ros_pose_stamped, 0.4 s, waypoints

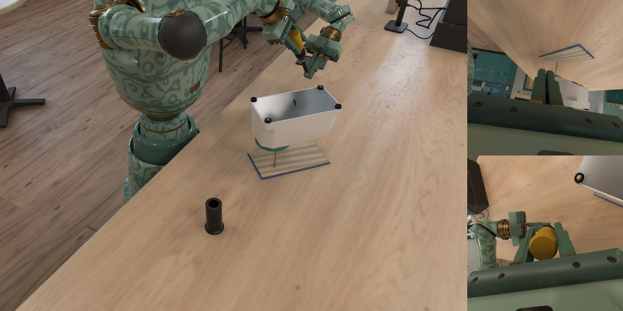R 484 54 289, 43 50 -75, 1 -84 -55, 32. L 492 157 146, -12 -76 -64, 99 -15 0, 3. Base. Camera 834 -935 786, -37 65 -66, 87 50 1
right_pose: {position: {x: 0.4836, y: 0.0540, z: 0.2888}, orientation: {x: -0.934, y: 0.058, z: -0.215, w: 0.279}}
right_gripper: {position: 0.0318}
left_pose: {position: {x: 0.4924, y: 0.1568, z: 0.1463}, orientation: {x: 0.687, y: 0.589, z: -0.323, w: 0.277}}
left_gripper: {position: 0.0025}
base: {forward: 0.0000, left: 0.0000, turn_left: 0.000}

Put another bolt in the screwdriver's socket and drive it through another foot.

right_pose: {position: {x: 0.4850, y: 0.0644, z: 0.2734}, orientation: {x: -0.934, y: 0.058, z: -0.215, w: 0.281}}
right_gripper: {position: 0.0218}
left_pose: {position: {x: 0.4922, y: 0.1567, z: 0.1465}, orientation: {x: 0.687, y: 0.588, z: -0.323, w: 0.277}}
left_gripper: {position: 0.0002}
base: {forward: 0.0000, left: -0.0002, turn_left: 0.000}
